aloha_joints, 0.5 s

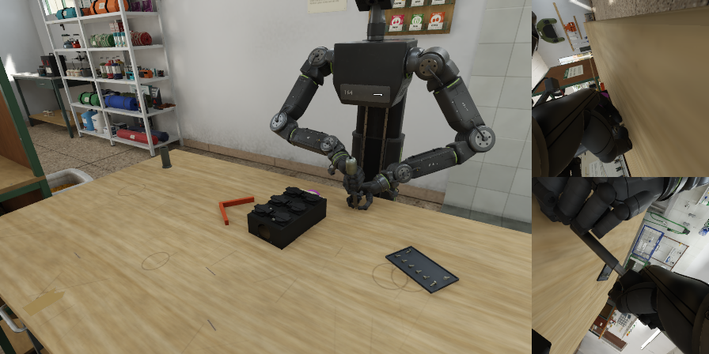R joints 35 20 -75 100 -4 -30 -32, 488 108 107, 91 17 -39, -22 97 -8, 0, tips 31 55 85, 16 28 62, 5 26 63, -7 23 60, -18 23 59. L joints -8 38 -40 110 6 -13 -51, 408 103 5, 85 2 -53, -2 100 0, 3, tips 15 -28 90, 15 -51 91, 6 -37 58, -9 -35 52, -18 -33 46. Torso joints 752. Base. Camera 1338 426 577, -72 -55 -42, -59 81 -5
[-0.142, 0.666, -0.706, 1.912, 0.097, -0.229, -0.893, 0.04, 0.015, -0.028, 0.090, 0.015, -0.051, 0.091, 0.006, -0.037, 0.058, -0.009, -0.035, 0.052, -0.018, -0.033, 0.046, 0.619, 0.349, -1.314, 1.748, -0.078, -0.532, -0.557, 0.00, 0.031, 0.055, 0.085, 0.016, 0.028, 0.062, 0.005, 0.026, 0.063, -0.007, 0.023, 0.060, -0.018, 0.023, 0.059, 0.752, 0.000, 0.000, 0.000]

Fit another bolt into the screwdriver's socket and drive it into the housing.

[-0.193, 0.679, -0.651, 2.022, 0.089, -0.320, -0.867, 0.05, 0.015, -0.028, 0.090, 0.015, -0.051, 0.091, 0.006, -0.037, 0.063, -0.009, -0.035, 0.054, -0.018, -0.033, 0.050, 0.721, 0.364, -1.316, 1.780, 0.023, -0.576, -0.570, 0.00, 0.029, 0.059, 0.083, 0.019, 0.037, 0.046, 0.004, 0.038, 0.047, -0.008, 0.036, 0.042, -0.018, 0.033, 0.038, 0.752, 0.000, 0.000, 0.000]
